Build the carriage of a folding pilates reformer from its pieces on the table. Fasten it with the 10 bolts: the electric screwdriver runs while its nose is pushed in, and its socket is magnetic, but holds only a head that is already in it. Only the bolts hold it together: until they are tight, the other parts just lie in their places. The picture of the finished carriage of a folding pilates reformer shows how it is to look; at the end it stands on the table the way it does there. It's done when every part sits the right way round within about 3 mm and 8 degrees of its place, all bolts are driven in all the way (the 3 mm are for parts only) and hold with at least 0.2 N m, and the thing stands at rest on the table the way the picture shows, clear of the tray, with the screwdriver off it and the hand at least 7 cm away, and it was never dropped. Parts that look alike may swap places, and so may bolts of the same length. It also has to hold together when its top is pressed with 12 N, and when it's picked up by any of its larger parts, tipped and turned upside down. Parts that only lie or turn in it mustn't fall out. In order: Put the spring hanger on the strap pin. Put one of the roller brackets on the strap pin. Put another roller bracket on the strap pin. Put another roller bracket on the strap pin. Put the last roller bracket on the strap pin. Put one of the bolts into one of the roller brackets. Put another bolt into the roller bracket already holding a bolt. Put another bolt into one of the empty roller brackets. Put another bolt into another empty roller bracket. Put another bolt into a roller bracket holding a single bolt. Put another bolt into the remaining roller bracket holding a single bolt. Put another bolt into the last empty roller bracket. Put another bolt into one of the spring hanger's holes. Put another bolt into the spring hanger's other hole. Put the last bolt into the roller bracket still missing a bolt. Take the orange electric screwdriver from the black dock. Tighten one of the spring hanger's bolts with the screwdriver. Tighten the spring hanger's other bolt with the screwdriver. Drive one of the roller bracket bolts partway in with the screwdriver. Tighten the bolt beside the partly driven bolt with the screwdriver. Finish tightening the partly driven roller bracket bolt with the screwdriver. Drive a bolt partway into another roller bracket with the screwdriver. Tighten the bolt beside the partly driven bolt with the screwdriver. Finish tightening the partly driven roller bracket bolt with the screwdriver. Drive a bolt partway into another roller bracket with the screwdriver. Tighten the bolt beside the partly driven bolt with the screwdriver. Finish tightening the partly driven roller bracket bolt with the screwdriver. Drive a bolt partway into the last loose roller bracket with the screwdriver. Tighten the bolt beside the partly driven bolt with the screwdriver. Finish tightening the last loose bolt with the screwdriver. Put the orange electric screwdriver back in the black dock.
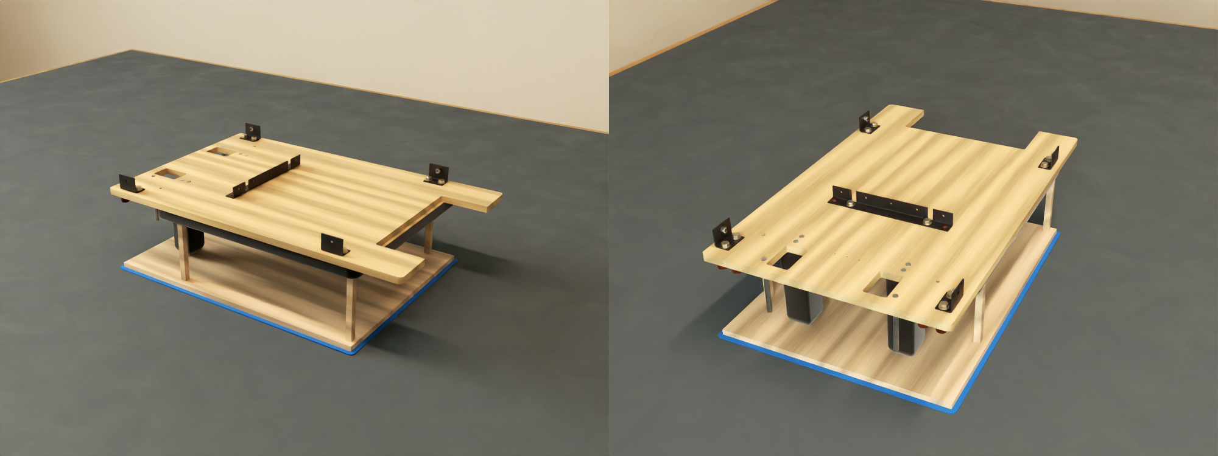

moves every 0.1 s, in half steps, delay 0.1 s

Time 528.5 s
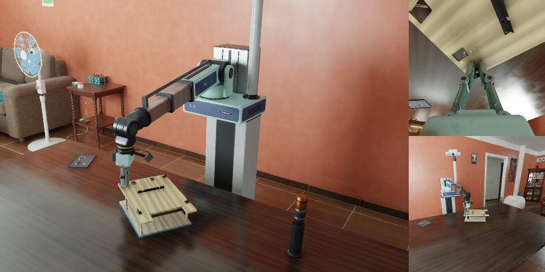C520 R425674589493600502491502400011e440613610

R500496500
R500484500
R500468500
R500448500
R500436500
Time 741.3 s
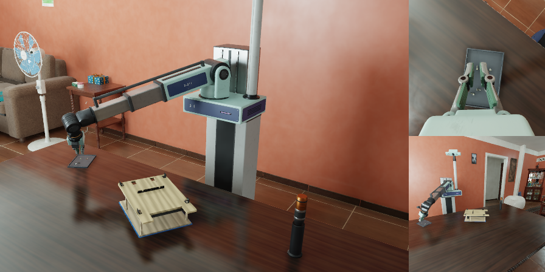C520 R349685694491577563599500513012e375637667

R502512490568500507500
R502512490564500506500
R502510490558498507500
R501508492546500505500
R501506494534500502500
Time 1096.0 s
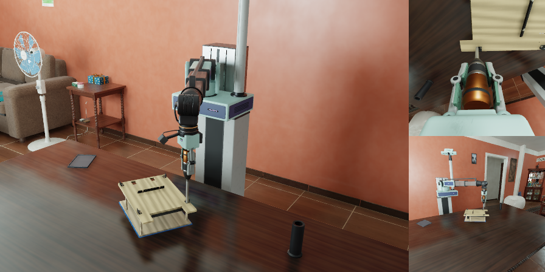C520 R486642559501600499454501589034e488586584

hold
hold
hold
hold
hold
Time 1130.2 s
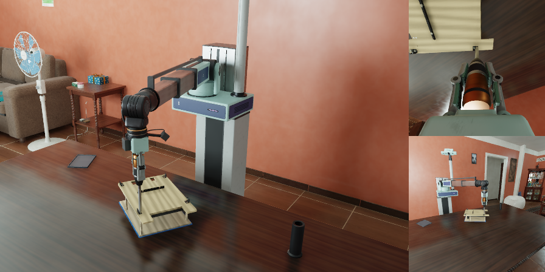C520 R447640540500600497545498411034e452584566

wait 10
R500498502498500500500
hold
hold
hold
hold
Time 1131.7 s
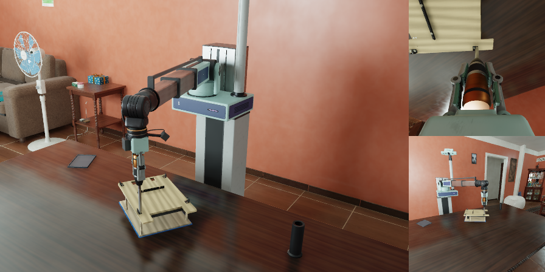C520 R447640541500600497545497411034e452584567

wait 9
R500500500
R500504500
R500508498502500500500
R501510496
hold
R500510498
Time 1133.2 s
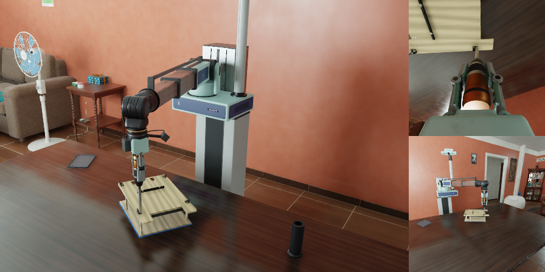C520 R447641540500600497545498411034e452585566

hold
R500506500
R500502500
R500498500
hold
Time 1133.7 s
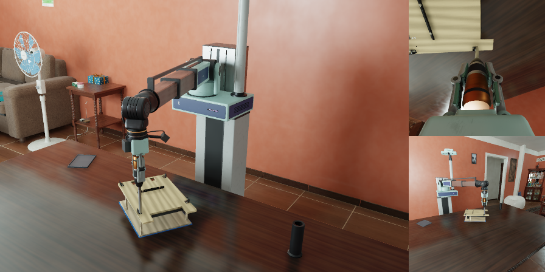C520 R447641540500600497545498411034e452585566

hold
hold
hold
hold
hold
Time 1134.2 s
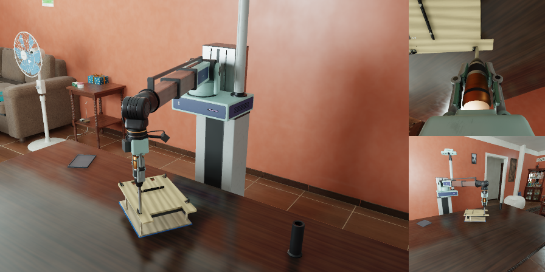C520 R447641540500600497545498411034e452585566

hold
hold
R500500500
R500502500
R500504500
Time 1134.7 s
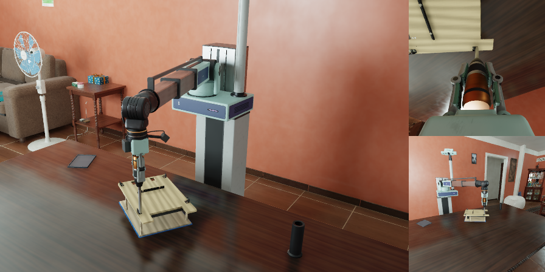C520 R447641540500600497545498411034e452585566

R500506500
R500508500
hold
hold
hold
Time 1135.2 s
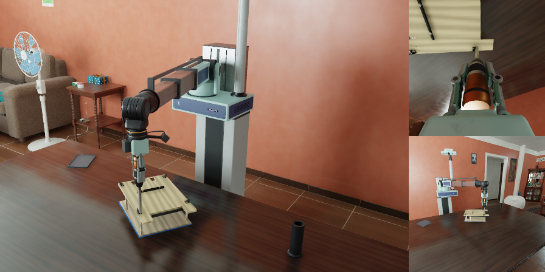C520 R447642540500600497545498411034e452585566

R500508500
hold
hold
hold
R500508500
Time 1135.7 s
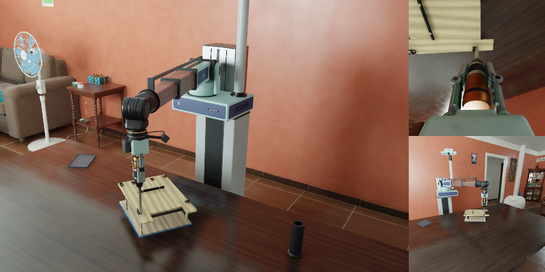C520 R447642540500600497545498411034e452586566

hold
hold
hold
hold
hold
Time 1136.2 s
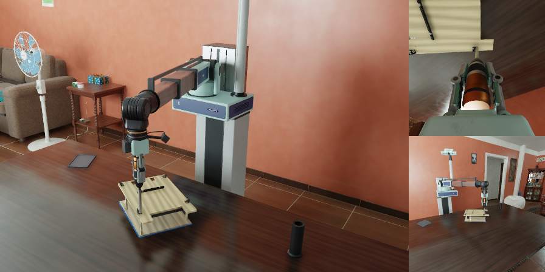C520 R447642540500600497545497411034e452586566

R500504500
R500500500
R500498500
hold
R500500500
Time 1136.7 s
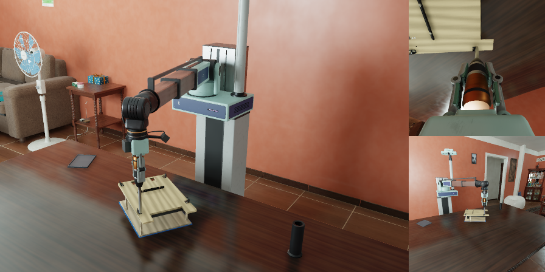C520 R447642540500600497545498411034e452585566

hold
hold
hold
hold
hold
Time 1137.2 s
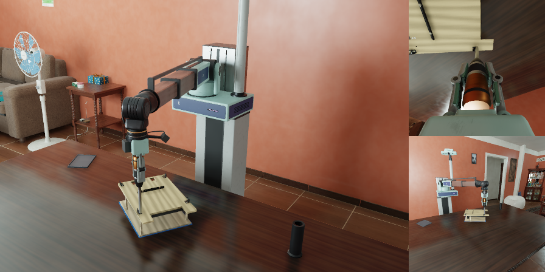C520 R447642540500600497545498411034e452585566

hold
hold
hold
hold
hold
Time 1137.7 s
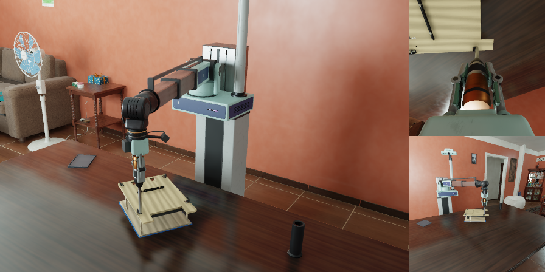C520 R447642540500600497545498411034e452585566

R500498500
R500492500
R498482502
R497468504502500500500
R493452507504500501500
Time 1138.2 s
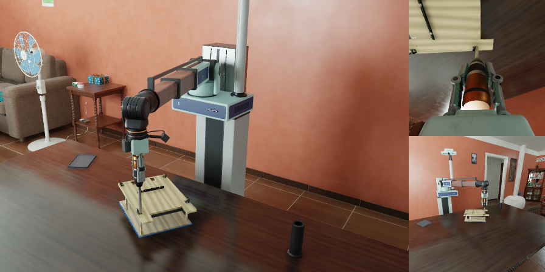C520 R447640540500600498545498411034e452584566

R490444508
R490450508504500501500
R492462509504500501500
R495478505
hold
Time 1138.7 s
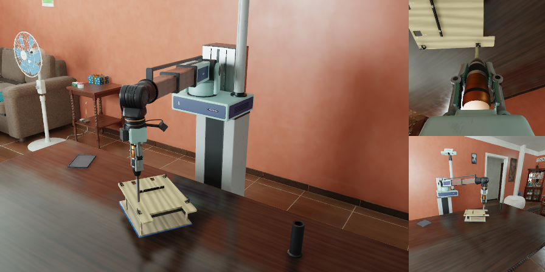C520 R445632542499600500545500411034e451577566

hold
R500496500
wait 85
R500500500
R496508499
R491518496
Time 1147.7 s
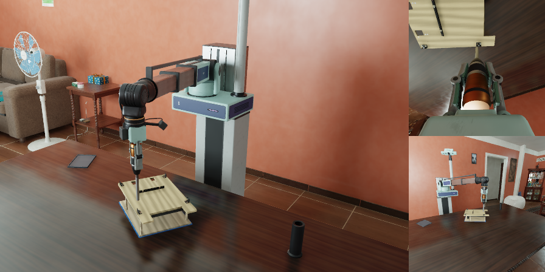C520 R445631542499600501545501411034e451576566

R487532493
R485542491500500502500
R489544494
R493540497
R498528500
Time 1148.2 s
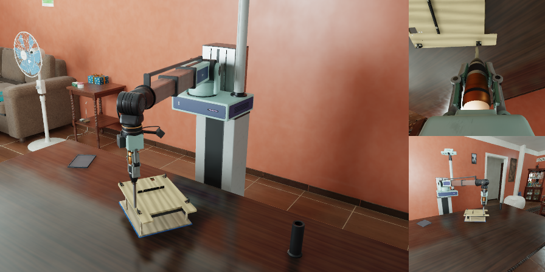C520 R443639540498600501545501411034e449583564

R502516500
R502508500
hold
hold
hold
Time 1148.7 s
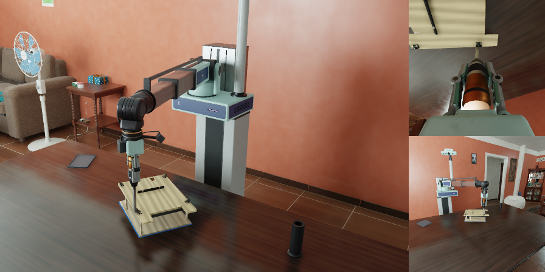C520 R443642540498600500545501411034e449585564

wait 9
R502498502
R504498503
R506498503
hold
R504498501
hold
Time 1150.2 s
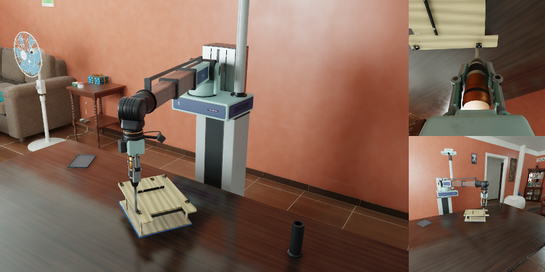C520 R444642541498600500545501411034e450585565

hold
hold
hold
hold
hold
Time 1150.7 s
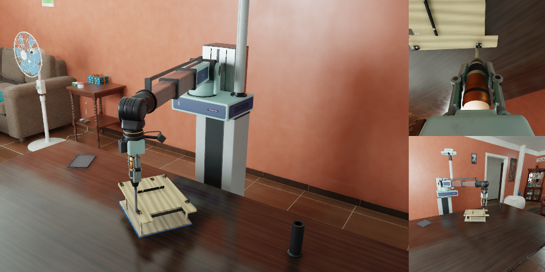C520 R444642541498600500545501411034e450585565

hold
hold
hold
R500496500
R498492500
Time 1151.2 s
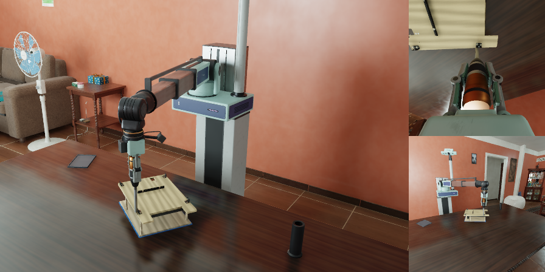C520 R444642541498600500545501411034e450585565

R498480500
R500468500
R506454503
R511446506
R513452507
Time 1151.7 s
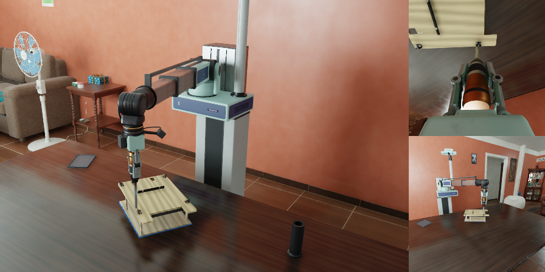C520 R444636541498600500545501411034e450580565

R511464506
R507478503
hold
hold
hold
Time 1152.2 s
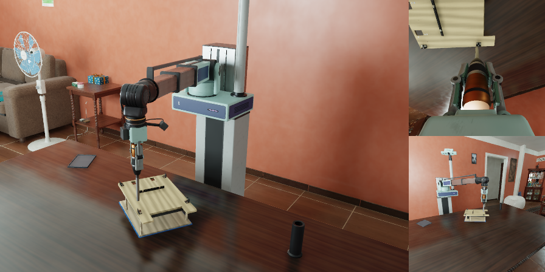C520 R446631542498600500545501411034e452576566

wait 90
R504498503498500502500
R509496506497500506500
R520498514491500513500
R532500522486500520500
R545506531483500527500
R552510536480500533500
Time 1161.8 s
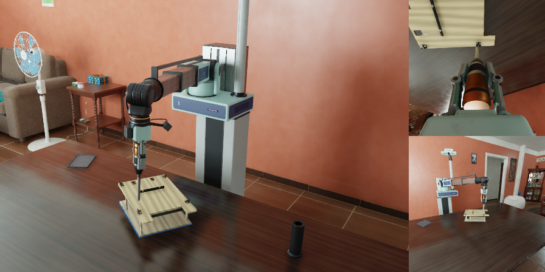C520 R449631544491599495545500411034e460577573

R554512537477500534500
R553512534477500534500
R545512529480500529500
R534510523486500522500
R524506515491500515500
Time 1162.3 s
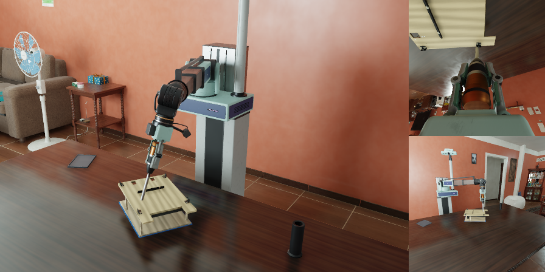C520 R459634551470593481545496411034e480582587

hold
hold
R502500502
hold
hold
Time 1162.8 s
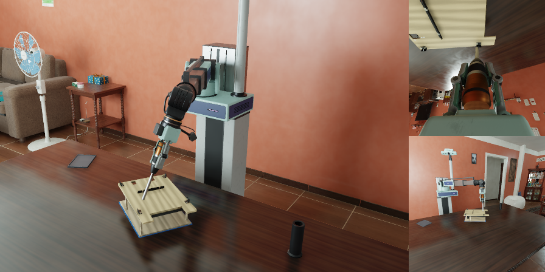C520 R461635552465591478545496411034e482584590

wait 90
R499504496
R495512493502500498500
R490522488505500497500
R485530485505502497500
R487532485505502497500
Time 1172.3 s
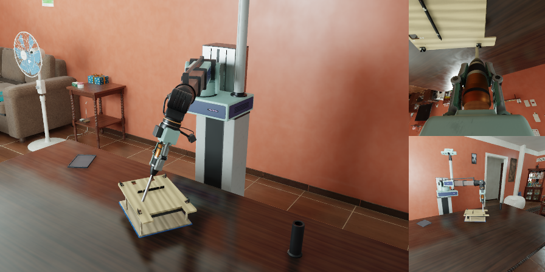C520 R460637551466592480545497411034e481586587

R488528488
R493520493
R494514497
hold
hold
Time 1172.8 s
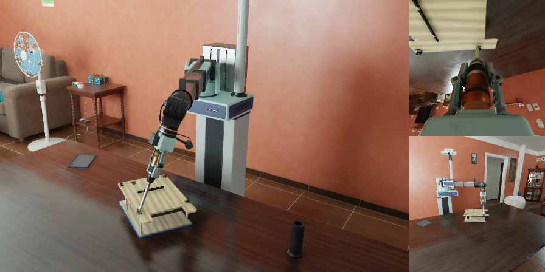C520 R458643549467593482544498410034e479590584

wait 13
R502500502
R501500504498500500500
hold
hold
hold
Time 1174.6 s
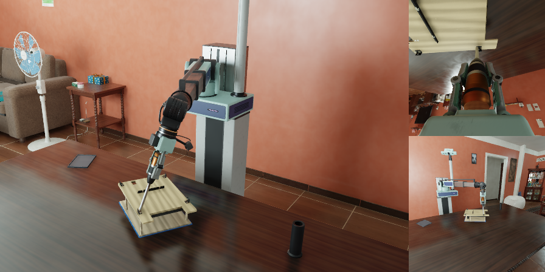C520 R458643549467592481544498410034e479590585

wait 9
R500498502
R498498502498500498500
hold
hold
hold
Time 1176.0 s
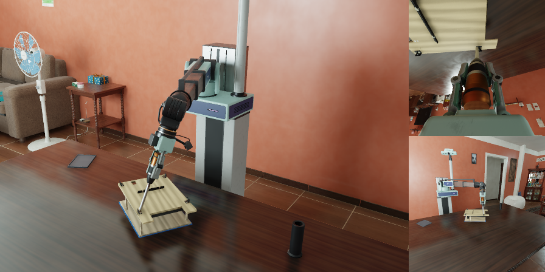C520 R458643549468593480544496410034e478590586

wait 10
R500502502
R500506500
R500510498502500502500
R499510496
hold
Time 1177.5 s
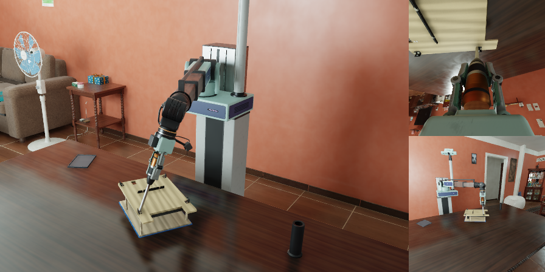C520 R458644549467592481544497410034e479591585

hold
hold
R500504500
R500500500
R500498500
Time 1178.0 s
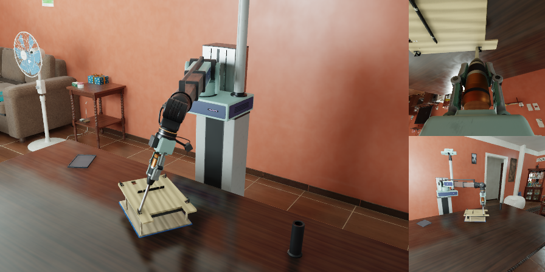C520 R458644549467592481544497410034e479591585

R500498500
hold
R500498500
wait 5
R498498500500500498500
R496496497503500496500
R489494494506500491500
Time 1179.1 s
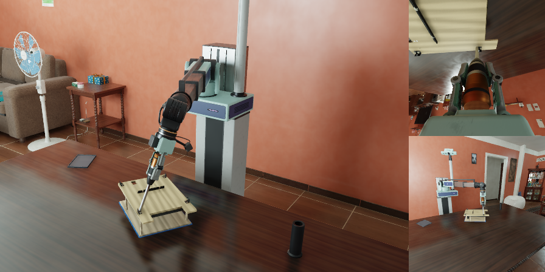C520 R458644549467593481544497410034e478591585

R483492491509500485500
R476490487512500480500
R471488482515500476500
R467488481515500472500
R465490481515500472500
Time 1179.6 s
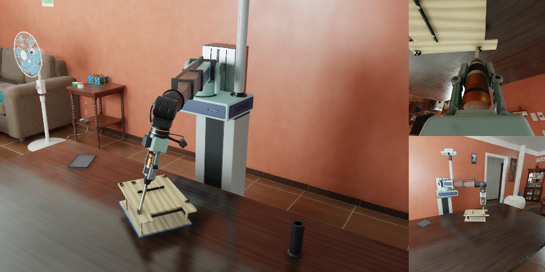C520 R453642546479597488544499410034e467587577

R467492481515500474500
R469494482515500476500
R474496485512500480500
R480496488509500483500
R487496493506500489500
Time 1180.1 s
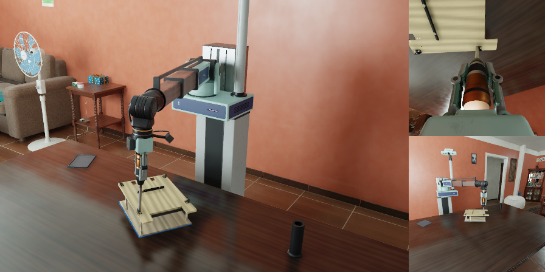C520 R447641543495600498544500410034e454585568

hold
hold
R498498500
hold
hold
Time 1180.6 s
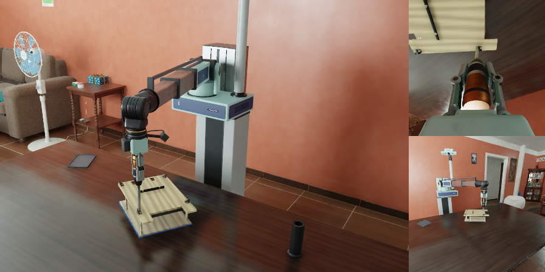C520 R446641542499600500544501410034e452585567

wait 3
R500500500
R500502500
R500504500
hold
R500506500
R500508500
hold
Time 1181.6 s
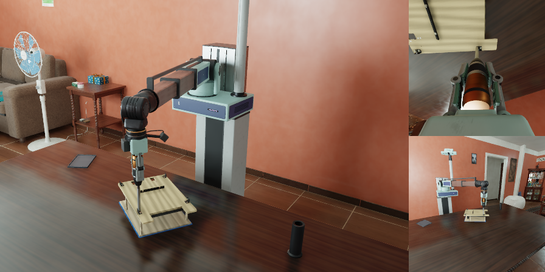C520 R446641542499600500544500410034e452585566

R500508500
hold
hold
R500508500
hold
hold
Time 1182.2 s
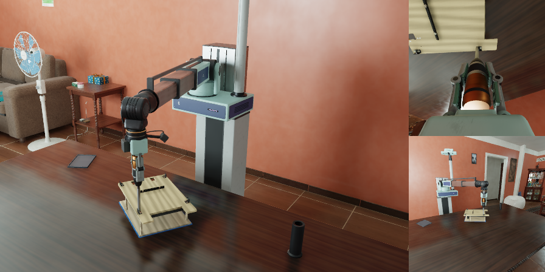C520 R446642542499600500544500410034e452586566

R500508500
hold
R500508500
hold
R500508500
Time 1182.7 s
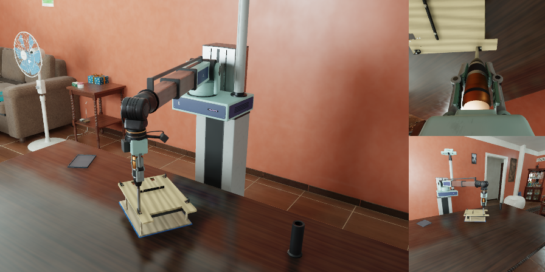C520 R446642542499600500544500410034e452586566

hold
R500510500
hold
hold
hold
